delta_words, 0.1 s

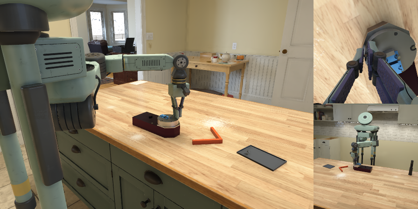R 98 367 952, 0 100 0, -93 0 -37, 6. Base. Camera 1222, 0 32 95, 100 1 0

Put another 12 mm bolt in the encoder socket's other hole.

R right 0 open 6 B500500500
